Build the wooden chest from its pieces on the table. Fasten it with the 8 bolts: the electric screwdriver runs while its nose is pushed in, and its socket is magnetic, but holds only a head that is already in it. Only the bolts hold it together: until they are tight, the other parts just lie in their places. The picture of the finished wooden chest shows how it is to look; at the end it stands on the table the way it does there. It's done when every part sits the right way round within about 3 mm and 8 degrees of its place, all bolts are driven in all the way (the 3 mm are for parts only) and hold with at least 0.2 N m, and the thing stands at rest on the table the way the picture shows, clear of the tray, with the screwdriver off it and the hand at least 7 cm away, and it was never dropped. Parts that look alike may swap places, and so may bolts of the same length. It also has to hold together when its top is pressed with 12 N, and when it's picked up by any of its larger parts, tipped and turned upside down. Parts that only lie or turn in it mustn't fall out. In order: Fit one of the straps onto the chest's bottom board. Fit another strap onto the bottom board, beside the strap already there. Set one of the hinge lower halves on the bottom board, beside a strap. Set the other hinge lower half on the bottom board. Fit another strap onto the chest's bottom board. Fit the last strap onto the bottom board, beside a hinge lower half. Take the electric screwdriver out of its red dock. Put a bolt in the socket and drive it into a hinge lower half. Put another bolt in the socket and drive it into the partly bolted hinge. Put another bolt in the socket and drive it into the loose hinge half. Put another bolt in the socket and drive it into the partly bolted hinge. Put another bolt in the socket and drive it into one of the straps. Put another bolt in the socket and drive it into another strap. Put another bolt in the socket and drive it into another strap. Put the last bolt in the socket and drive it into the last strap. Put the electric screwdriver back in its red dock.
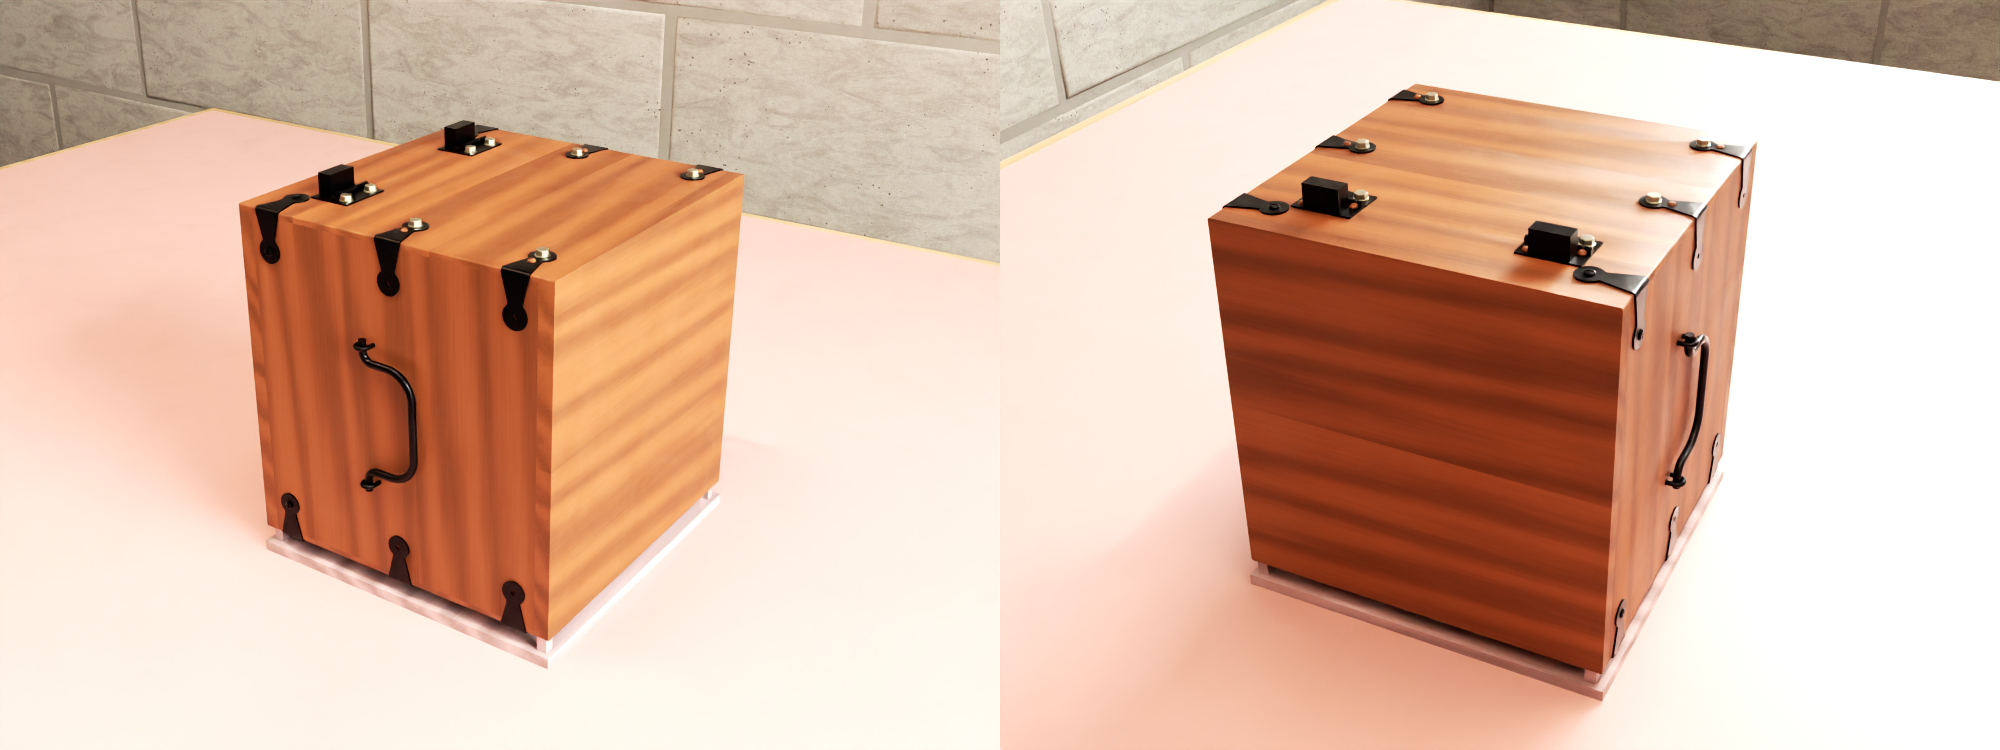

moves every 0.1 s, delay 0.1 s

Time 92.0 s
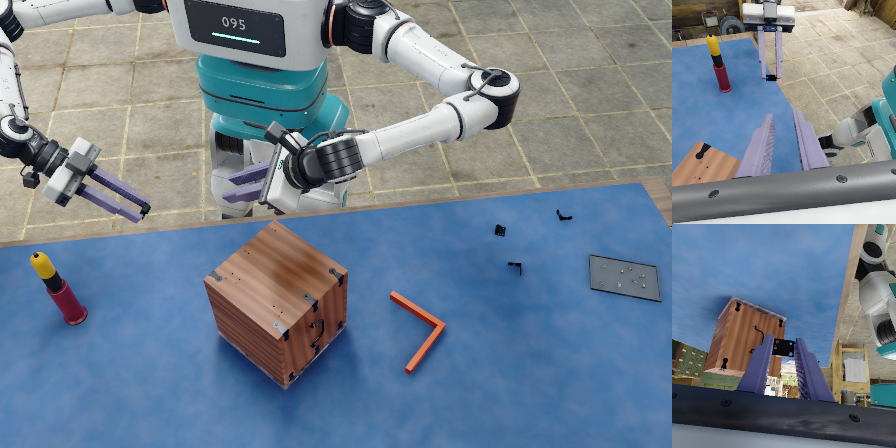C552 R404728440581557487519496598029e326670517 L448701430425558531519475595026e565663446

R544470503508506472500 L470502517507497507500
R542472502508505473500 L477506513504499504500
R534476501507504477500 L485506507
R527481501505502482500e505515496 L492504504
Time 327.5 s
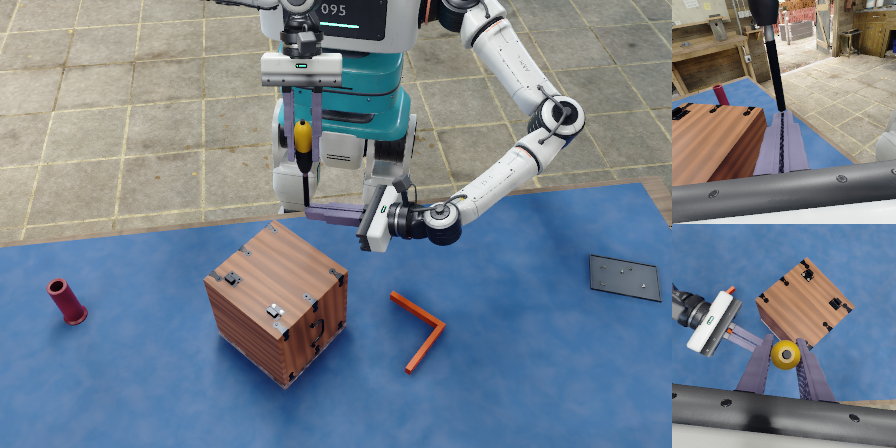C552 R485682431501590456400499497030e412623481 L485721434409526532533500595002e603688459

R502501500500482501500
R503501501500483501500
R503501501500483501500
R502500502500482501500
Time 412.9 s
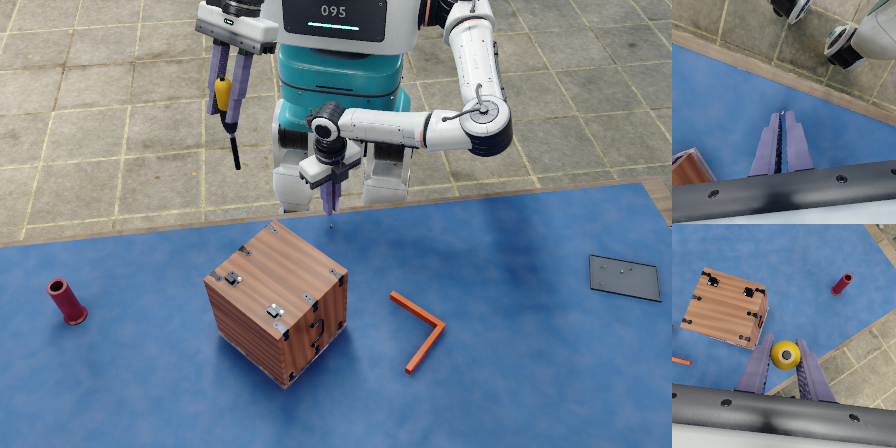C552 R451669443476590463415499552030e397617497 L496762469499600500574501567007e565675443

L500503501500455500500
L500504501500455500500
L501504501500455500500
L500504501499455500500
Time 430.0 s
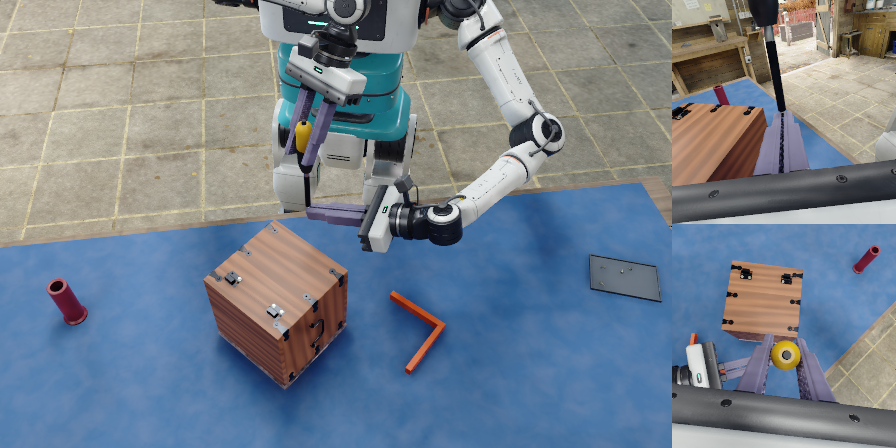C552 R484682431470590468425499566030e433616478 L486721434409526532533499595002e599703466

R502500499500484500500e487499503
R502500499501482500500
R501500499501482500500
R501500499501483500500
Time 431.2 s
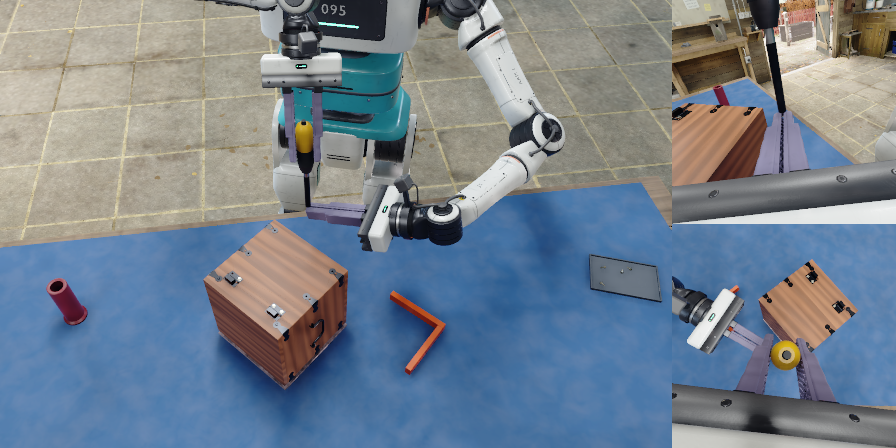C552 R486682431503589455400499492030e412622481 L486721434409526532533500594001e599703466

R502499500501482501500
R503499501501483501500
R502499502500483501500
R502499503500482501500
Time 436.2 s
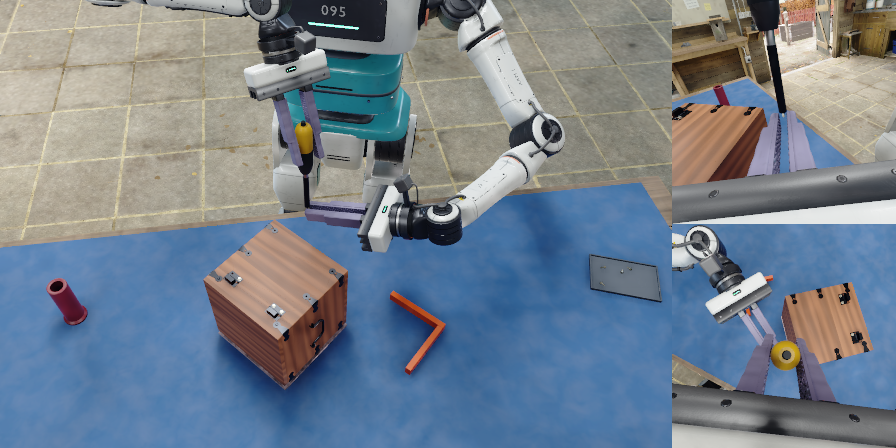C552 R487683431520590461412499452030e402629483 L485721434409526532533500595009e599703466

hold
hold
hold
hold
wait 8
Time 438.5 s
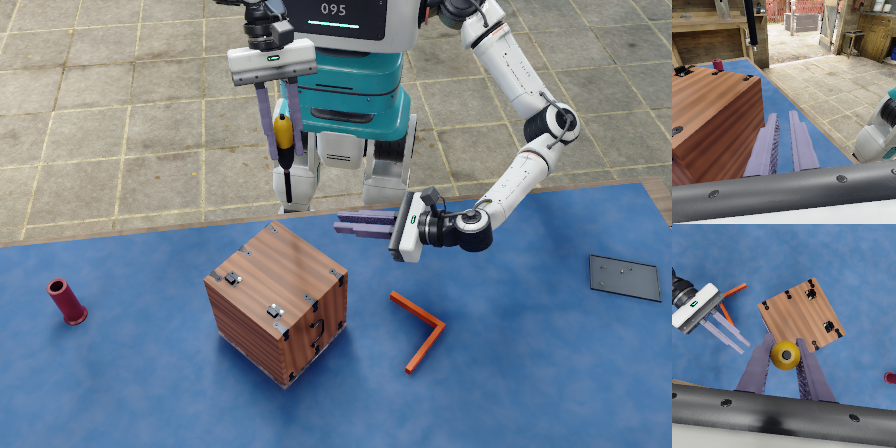C552 R477671421508592461402499480030e405624484 L502728431411533531525481595014e606699469

R466498467500528501500 L549512501521488480500
R466502468499528501500 L550510501521487480500
R466507469498528501500 L550509500522486480500
R467512468496527502500 L550510501522484480500
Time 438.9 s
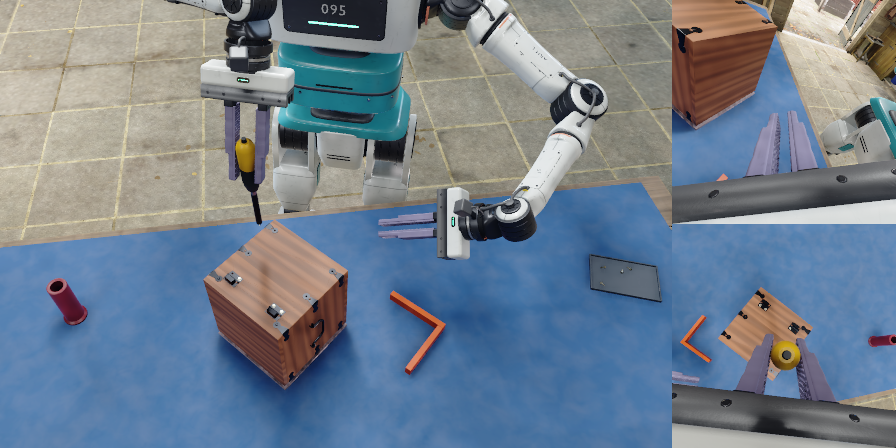C552 R462671407490592462403498523030e411623481 L524733431418550528496447585012e618690475

R472519473496522502500 L550511501520483480500
R479527481497516501500e506509493 L551512502520482480500
R488524490498509501500 L550511501520480480500
R495515497499503500500 L549511501519479480500
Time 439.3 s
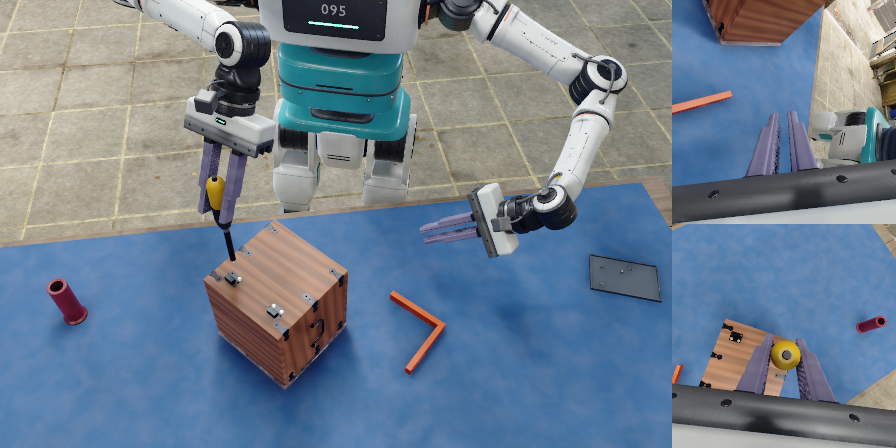C552 R451681396476590463414498551030e416626477 L547739431428565525457431558012e626681481

R500507500 L549510502517477481500
R500503500500500500500 L549511503517476481500
R500501501 L550512502516475481500
L550512501515474481500
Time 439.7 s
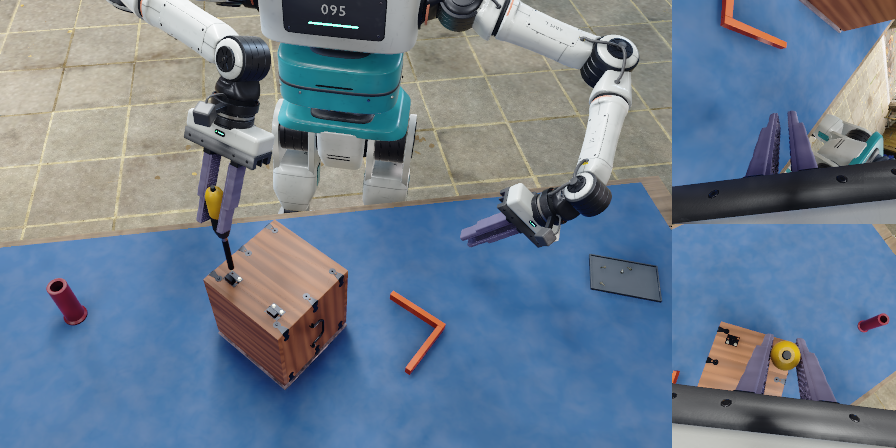C552 R451684396476590463415499553030e415628476 L569744432441578521423438517012e631674488

L551512502513473482500
R500499500 L551512503512472482500
L551512503511471483500
L551511502510470483500
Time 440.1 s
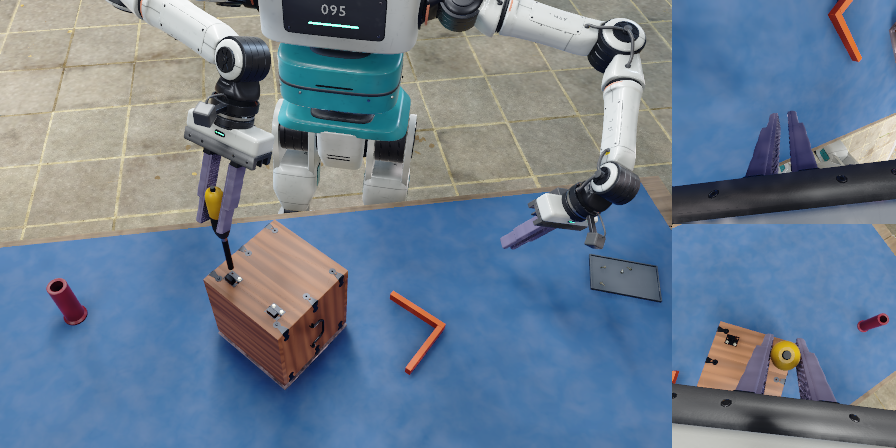C552 R451685396476590463415499553030e415628476 L592750433456589516412462470012e635669494

L551511502508469483500
L550511503507469484500
L550512503506469485500
L550513503504468485500
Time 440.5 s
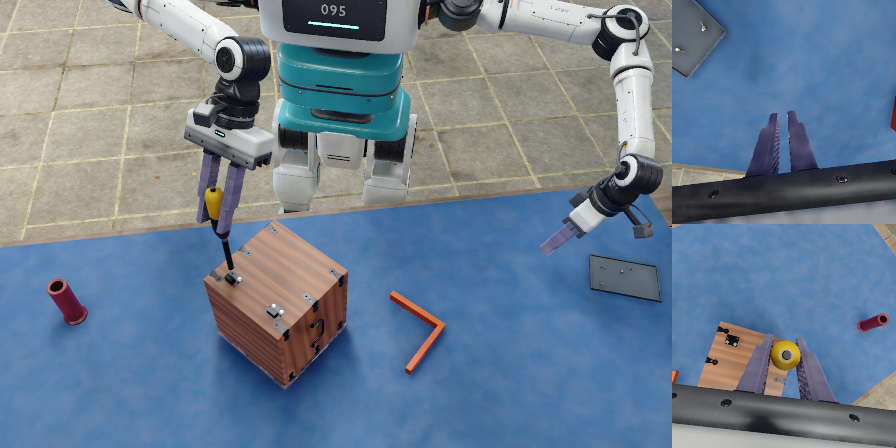C552 R451685396476590463415499552030e415628476 L616755434473596511431489428012e636665499

L550514502502467485500
L550515503501467486500
L547517503500468487500
L545520502498470488500
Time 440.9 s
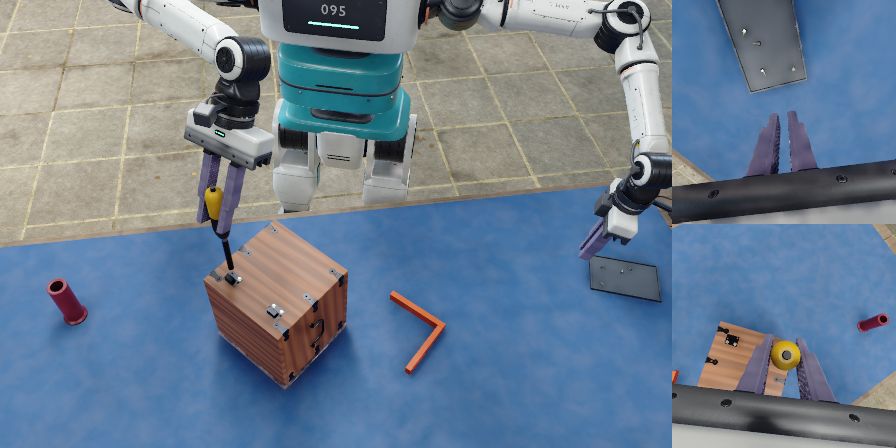C552 R451685396476590463415499552030e415628476 L638762436490599505475502403012e637663502

L532520501498479491500
L515518501499490496500
L505512500499496498500
L501506500
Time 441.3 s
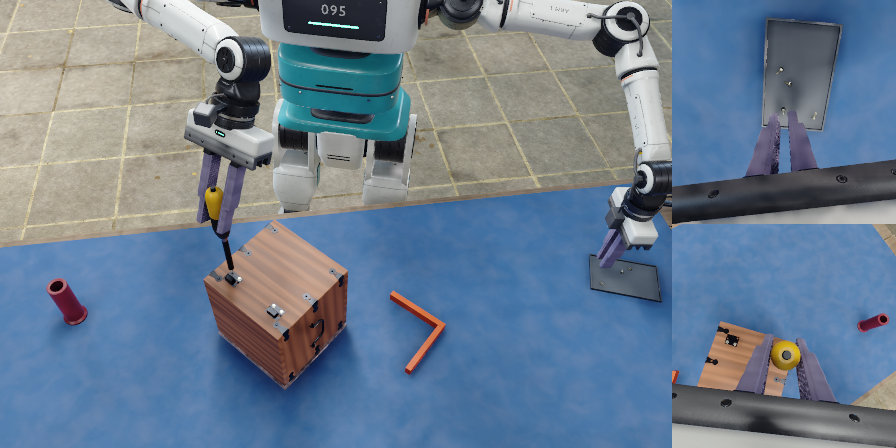C552 R451685396476590463415499552030e415628476 L650770437499600502501502400012e637665502

L500502500
L500501500
hold
hold
hold
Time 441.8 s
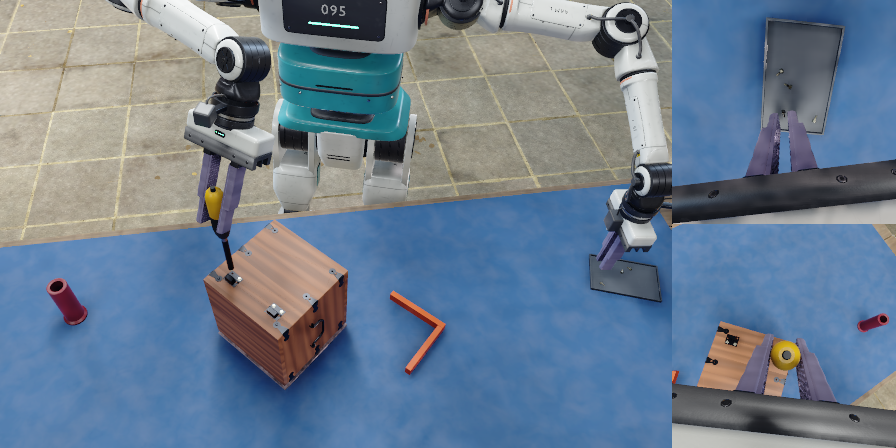C552 R451685396476590463415499552030e415628476 L650771437500600502502502400012e637665501

hold
hold
hold
hold
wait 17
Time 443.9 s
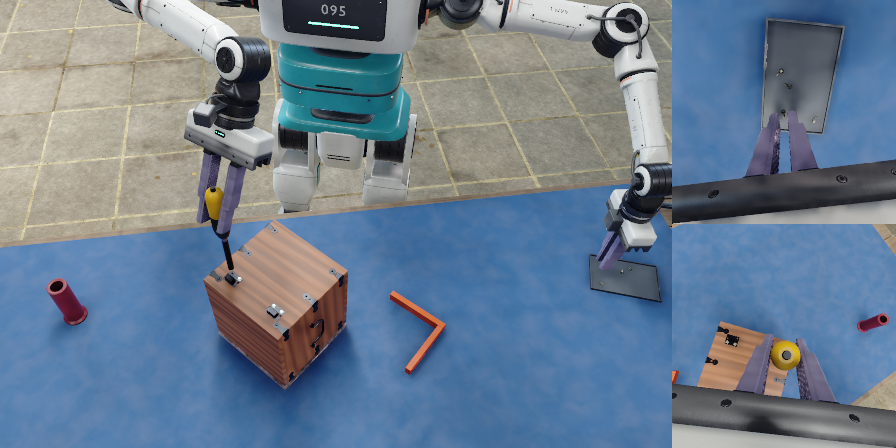C552 R451685396476590463415499552030e415628476 L650771437500600502502502400012e637665501

hold
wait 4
R500500500
R500502500
R500503499
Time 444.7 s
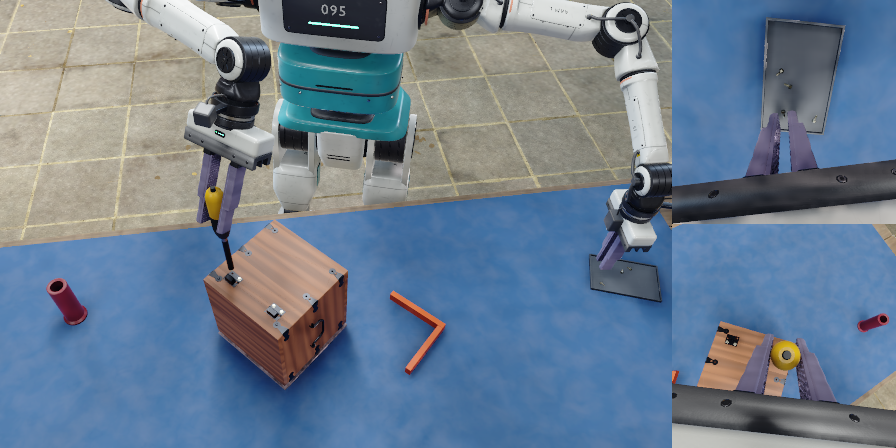C552 R451685396476590463415499552030e415628476 L650771437500600502502502400012e637665501

R500502499
R501502500
R500502501
R500501501
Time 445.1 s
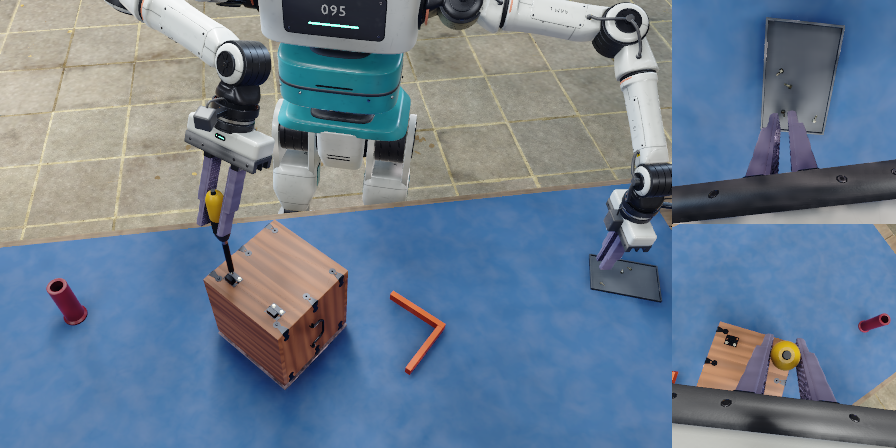C552 R451686395476590463415499552030e415628476 L650771437500600502502502400012e637665501

R500500500
R501500500
hold
R500500500
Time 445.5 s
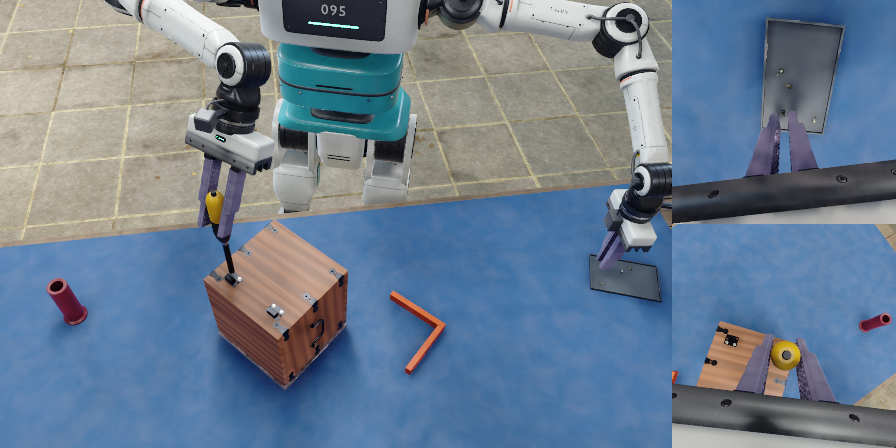C552 R451687395476590463415499552030e415629476 L650771437500600502502502400012e637665501

hold
R500501500
hold
hold
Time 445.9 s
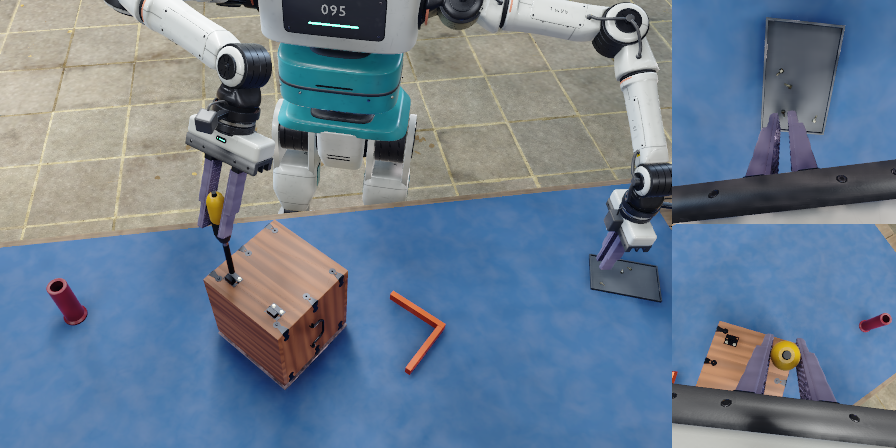C552 R451687395476590463415499552030e415629476 L650771437500600502502502400012e637665501

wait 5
R500500500
R500501501
R500503501
R500504501
R500505500
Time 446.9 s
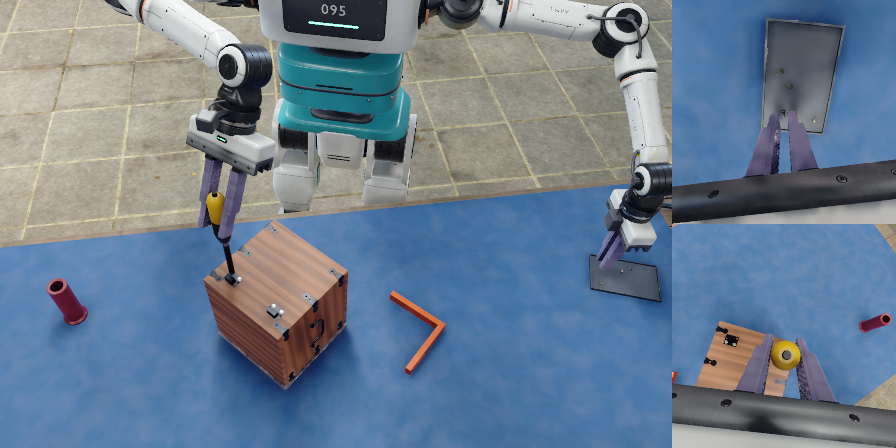C552 R451687396475589462415499552030e415629476 L650771437500600501502501400012e637665501

R500505500
R500505500
hold
R500506500
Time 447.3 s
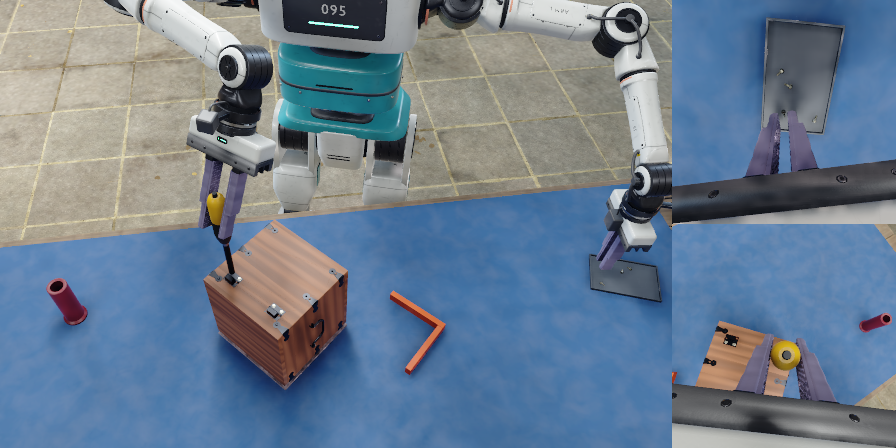C552 R451688396475589462415499553030e415629476 L650771437500600501502501400012e637665501

hold
hold
hold
hold
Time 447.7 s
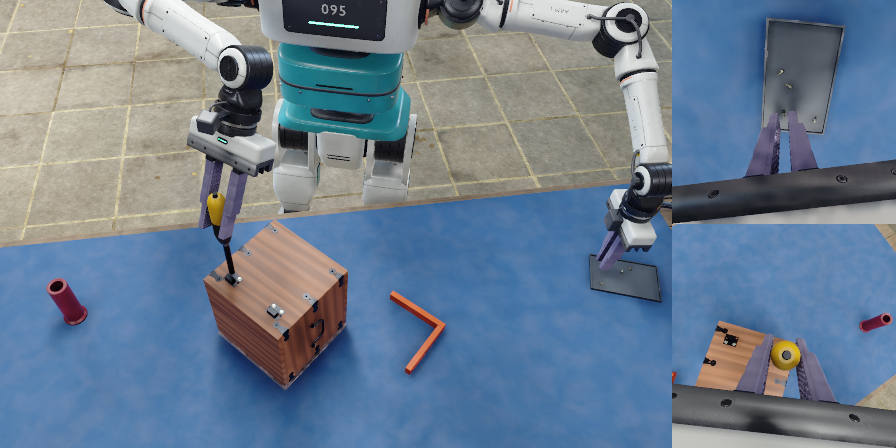C552 R451688396475589462415499552030e415629476 L650771437500600501502501400012e637665501

hold
hold
hold
hold
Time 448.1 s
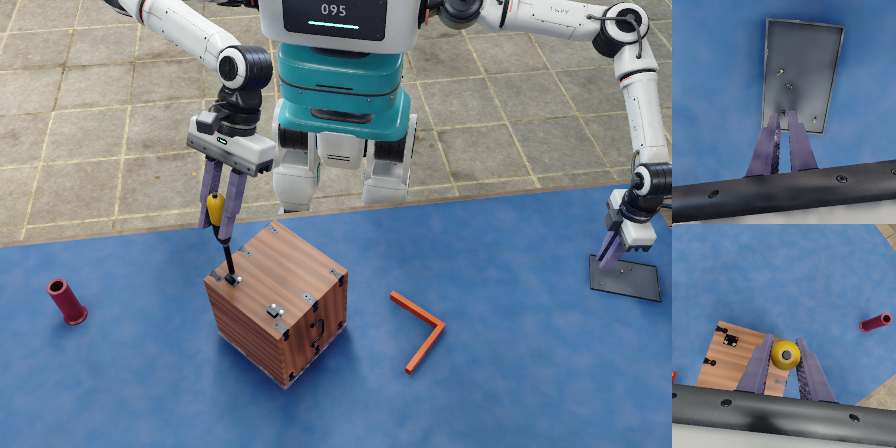C552 R451688396475589463415499553030e415629476 L650771437500600501502501400012e637665501

R500505500
R500506500
hold
R500506500
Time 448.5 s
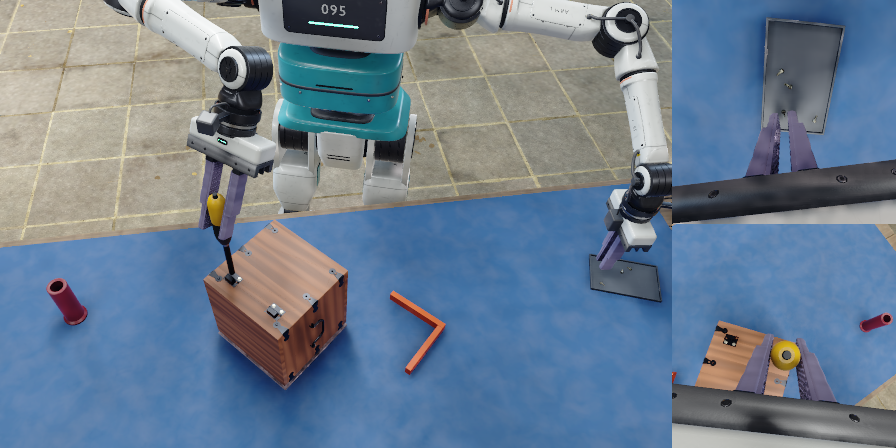C552 R451688396475589462415499552030e415629475 L650771437500600501502501400012e637665501

hold
R500506500
R500507500
hold
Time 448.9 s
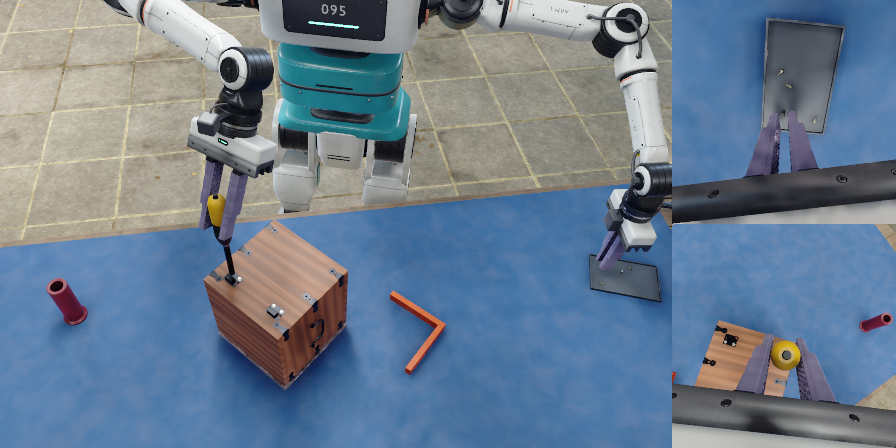C552 R451689396475589462415498552030e415629475 L650771437500600501502501400012e637665501

hold
hold
hold
hold
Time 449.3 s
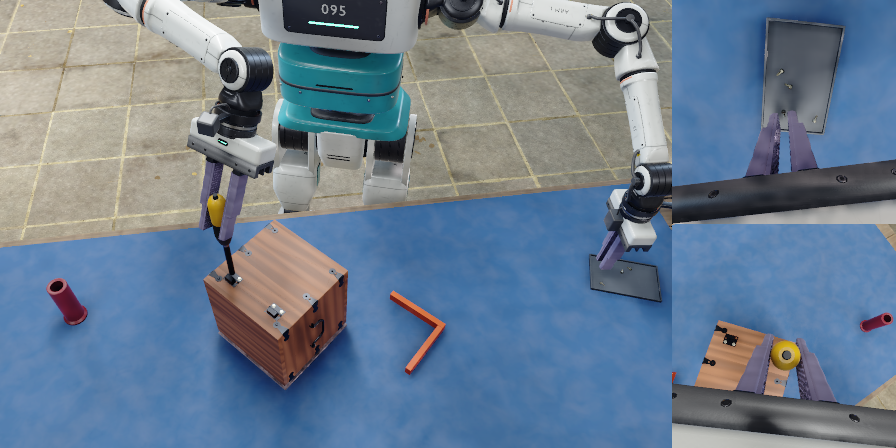C552 R451689396475589463415499552030e415629475 L650771437500600501502501400012e637665501

hold
hold
hold
hold
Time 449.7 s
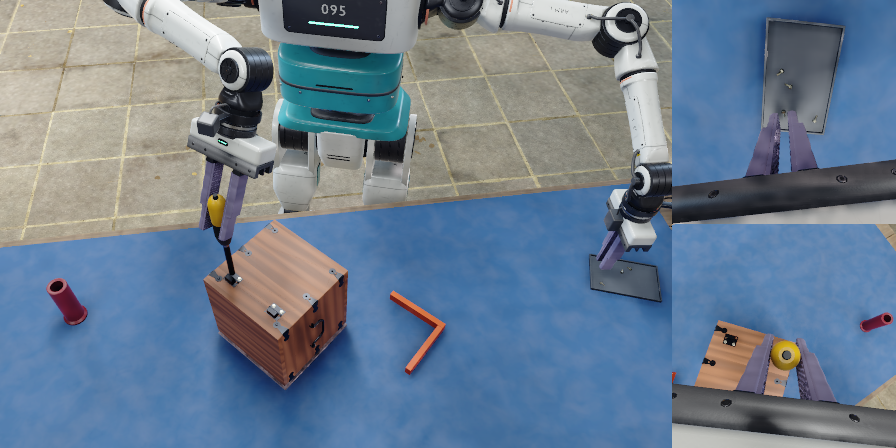C552 R451689396475589462415498552030e415629475 L650771437500600501502501400012e637665501

hold
hold
hold
hold
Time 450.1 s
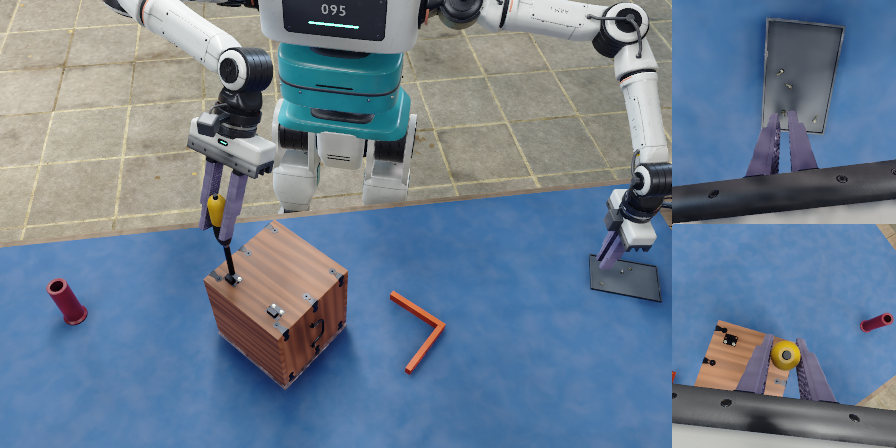C552 R451689396475589462415498552030e415629475 L650771437500600501502501400012e637665501

hold
hold
hold
hold
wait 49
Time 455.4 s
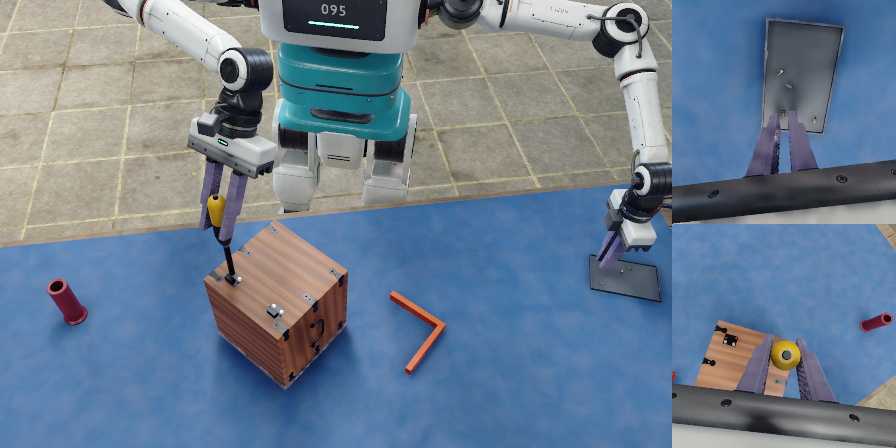C552 R451689396475589462415498552030e415629475 L650771437500600501502501400012e637665501

hold
hold
R500505500
R500502500 L500502500500502500500
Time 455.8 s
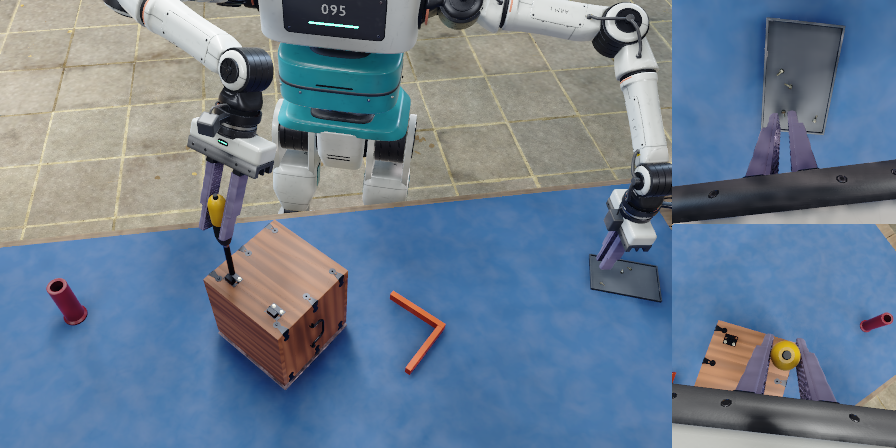C552 R451689396475589462415498553030e415629475 L650771437500600501502501400012e637665501

R500498500 L500505500500504500500
R500490500 L500507500501503500500
R502480502 L500508500500502500500
R511468512500502500500 L500507500500502500500
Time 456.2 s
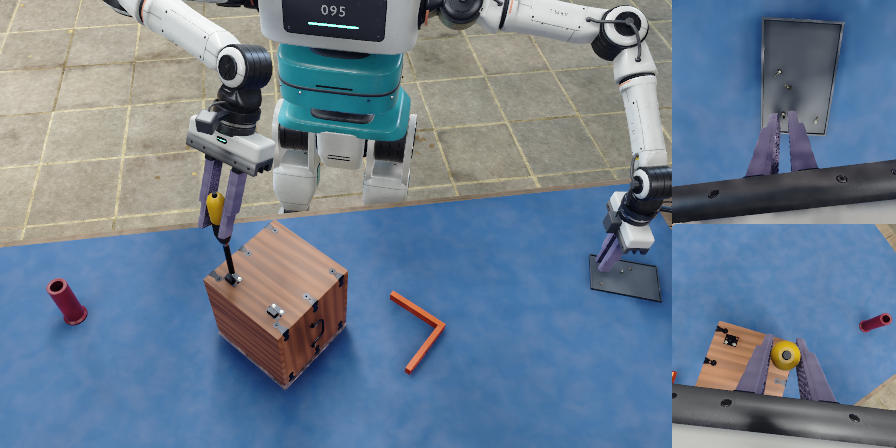C552 R451686395476590463415498552030e415629476 L650773437500600502498502400012e637666501

R522467523500503500500 L500506501
R528475530500504500500 L500504500
R530485535500505500500 L501502500
R532492537500506500500
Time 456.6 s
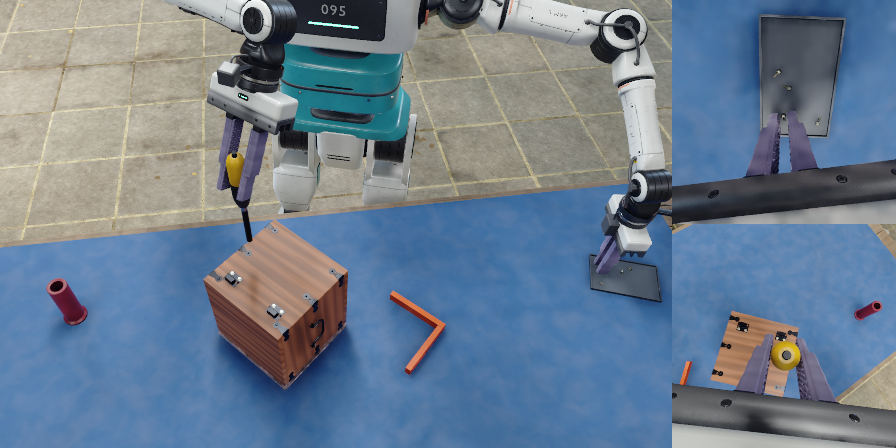C552 R461674406474590464418499557030e419622478 L650775437500600502496502400011e637667500

R534496537501506500500
R535501537501505500500e521488502 L500502500
R534505536500505500500
R527510530500505500500
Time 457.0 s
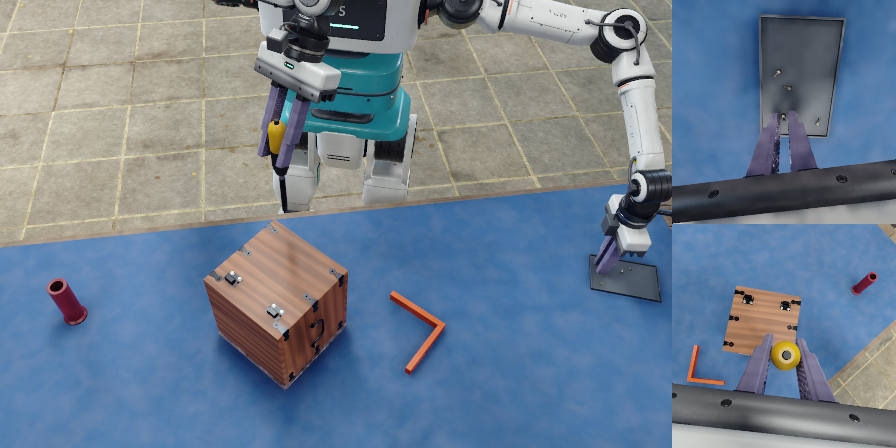C552 R476673423471590466423499563030e427616480 L650775437500600502496502400011e636667500

R520513522501503500500
R512513512501502500500
R505510505
R502505502
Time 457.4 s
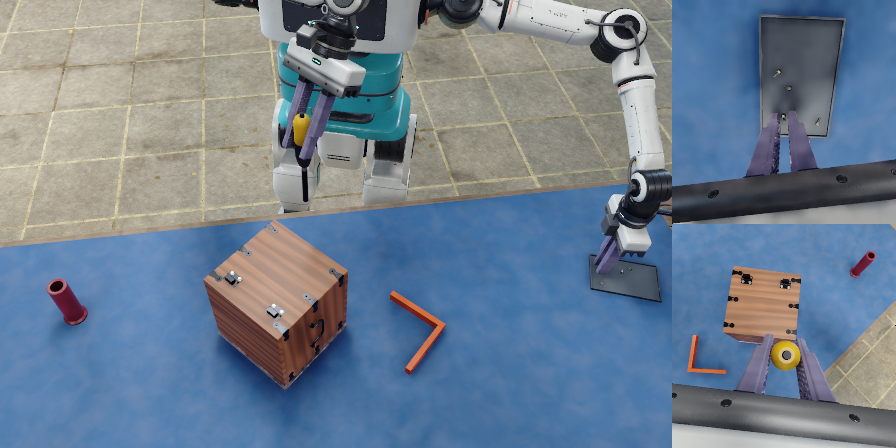C552 R483678431469589468426498567030e433615479 L650775437500600502496502400011e637667500

hold
hold
hold
hold
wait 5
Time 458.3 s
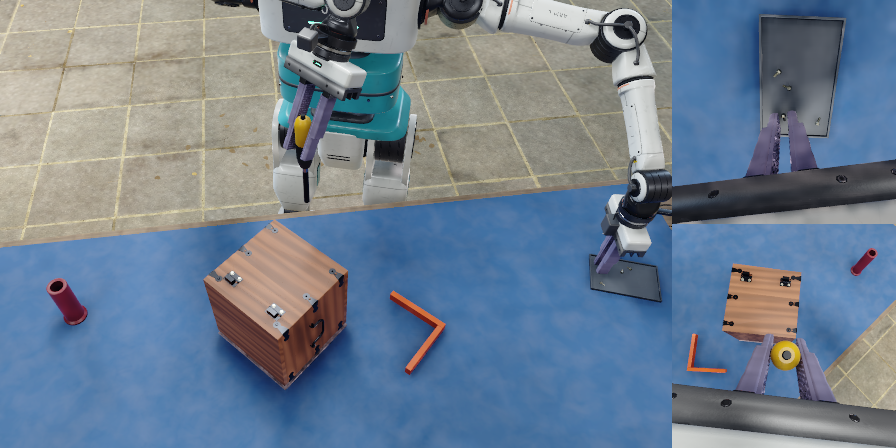C552 R483679432469590468426499567030e433616479 L650775437500600502496502400011e637667500

L500502500500500501497
hold
hold
hold
L500502500500500500497
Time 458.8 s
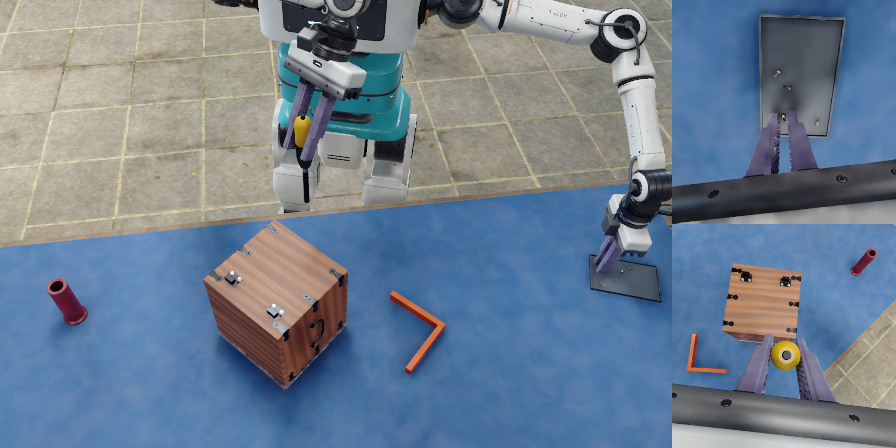C552 R483679432469590468426499567030e433616479 L650775437500600502496502400008e637667500

hold
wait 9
L500500500
L502497500
L509496499
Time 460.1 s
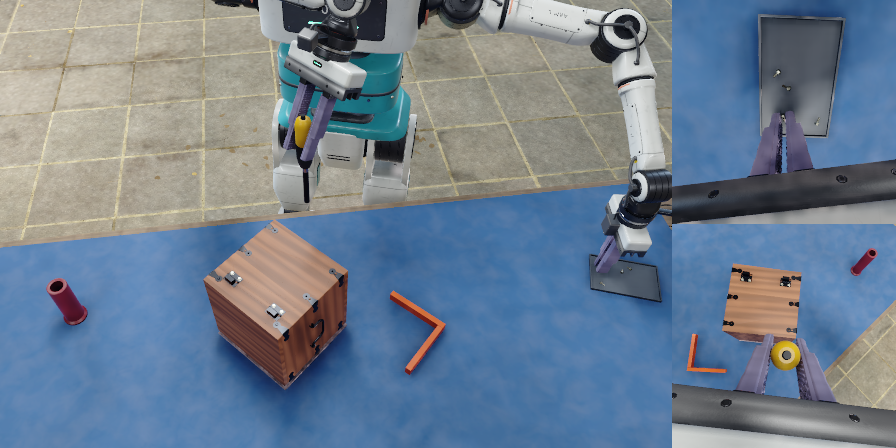C552 R484679431469590468426498567030e433616479 L650775437500600502496502400006e637667500

L513497498
L508501498
L503503499
L500503500
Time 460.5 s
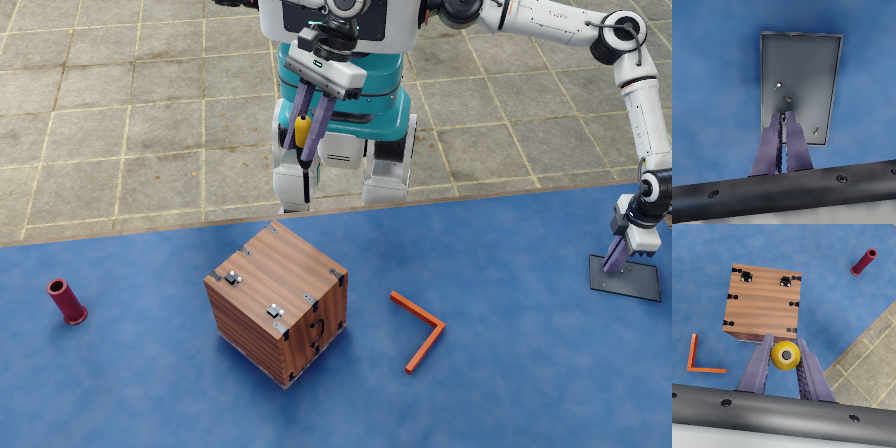C552 R484679431469590468426498567030e433616479 L654774436499600502496502400006e636668499

hold
L500501500
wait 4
L500500500500500500505
hold
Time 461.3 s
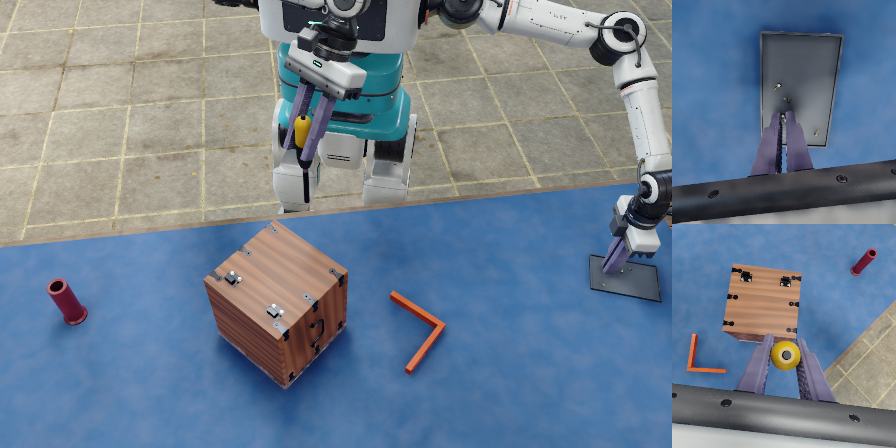C552 R483679431469590468426498567030e433616479 L654775436500600502496502400006e636668499

hold
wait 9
L500499500
L500495500
L498491500500500500503
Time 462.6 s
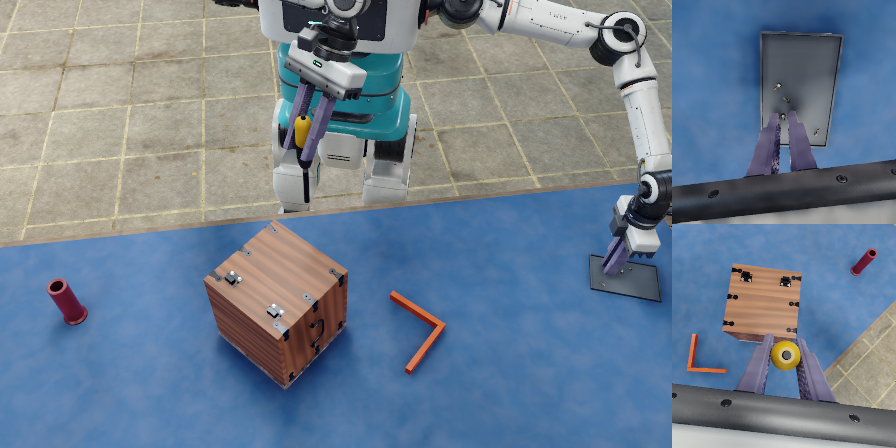C552 R484679431469590468426498567030e433616479 L654775436499600502496502400011e636668499

L495490501500500500503
L495492501500500500503
L497496501500500500495
hold
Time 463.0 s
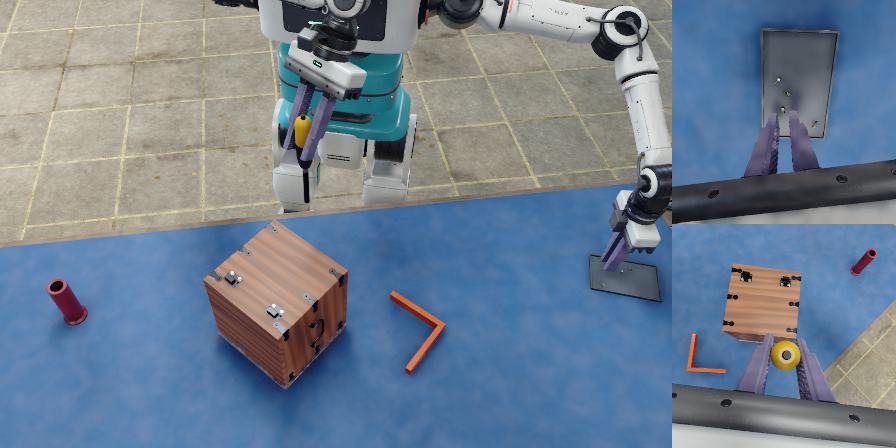C552 R483679431469590468426498567030e433616479 L653771437500600502496502400014e637666501

L500501500
hold
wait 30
L500501500
L500503499500501500500
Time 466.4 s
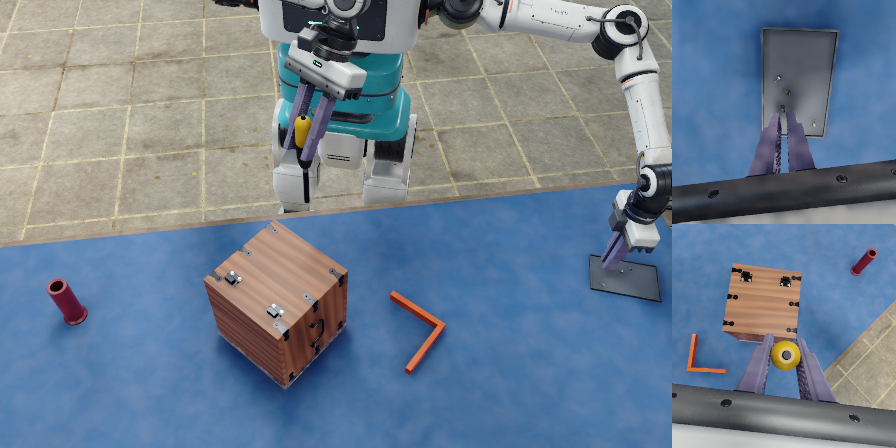C552 R484679431469590468426498567030e433616479 L652771437500600502496502400008e637666501

L500507499
L500509500
L500507501
L500505500
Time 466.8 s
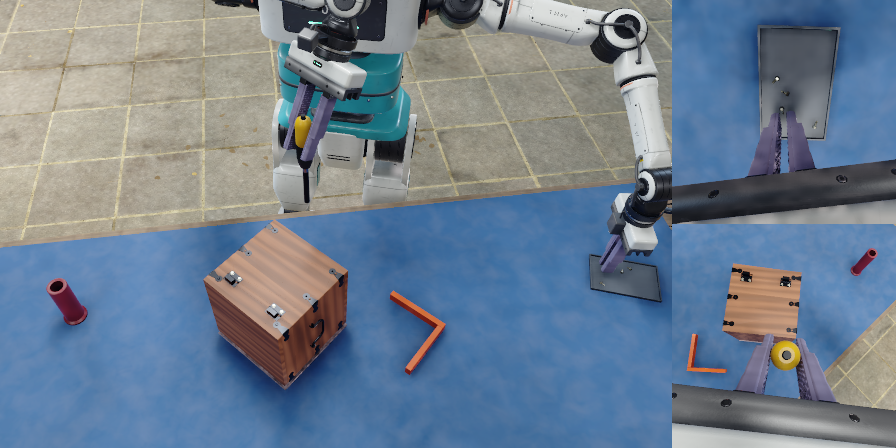C552 R484679431469590468426498567030e433616479 L652774436500600502495502400008e636667500

L500503500
hold
L500501501
hold
hold
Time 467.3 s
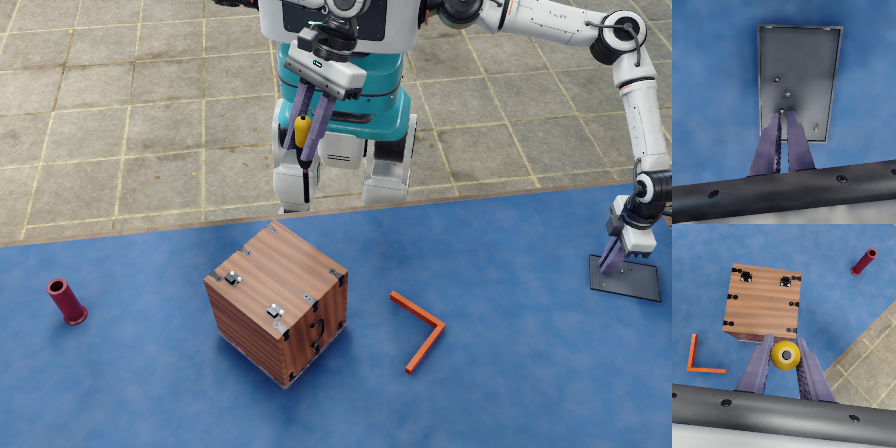C552 R483679431469590468426498567030e433616479 L652775436500600501495501400008e636668499

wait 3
L500501501500500500492
hold
hold
L500501499
hold
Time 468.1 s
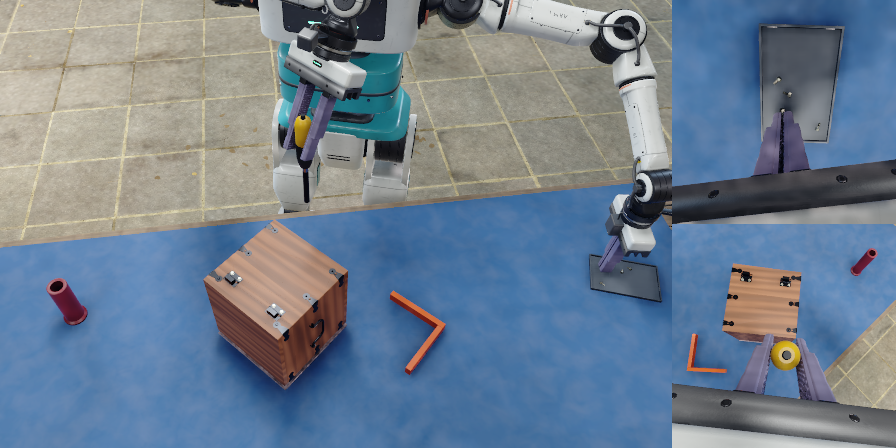C552 R483679432469590468426498567030e433616479 L652775437500600501495501400002e636668500

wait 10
L500499499
L499495499500501500500
L494486498501504501500
L487476498501508503500
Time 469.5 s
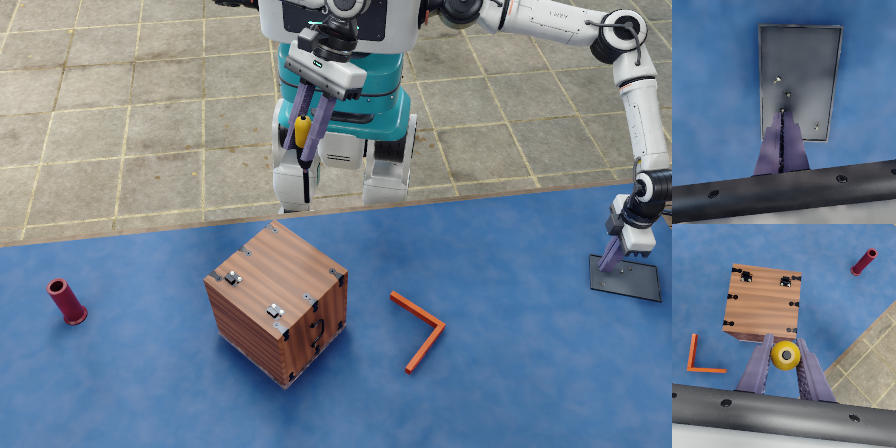C552 R484679431469590468426498567030e433616479 L652774437500600502495502400002e637667500

L474474498501517507500
L460478498502526510500
L451481498501531512500
L447482499500532514500
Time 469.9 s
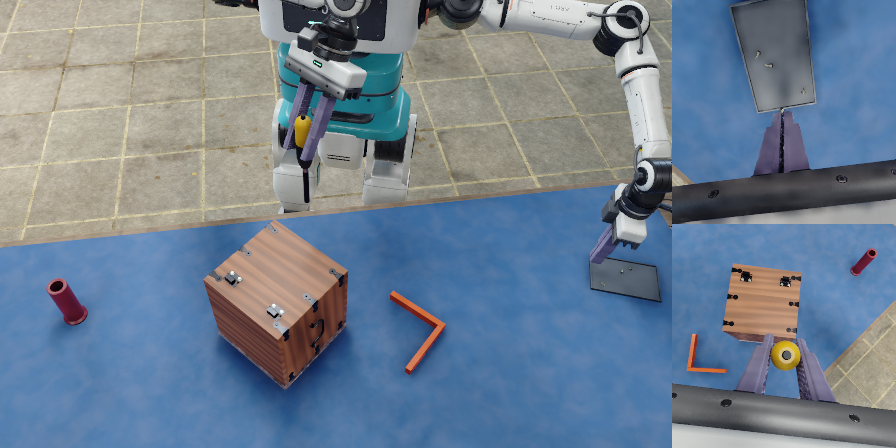C552 R484679432469590468426498567030e433616479 L641764435492600504469502405002e637664502

L448484499499532515500
L448487497497532515500
L448488497495532516500
L447487498494532516500
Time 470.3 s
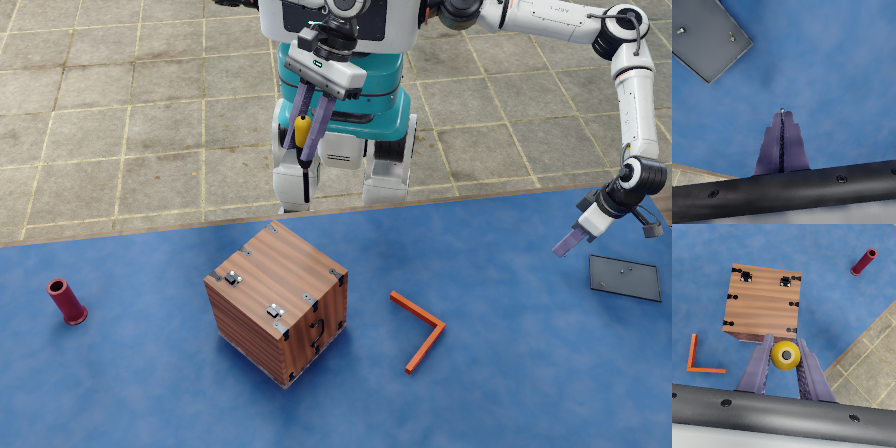C552 R484679431469590468426498567030e433616479 L617757434474596511428488431002e636666499

L447486498492531517500
L447486498491530517500
L448487498490529518500
L448488498489528518500
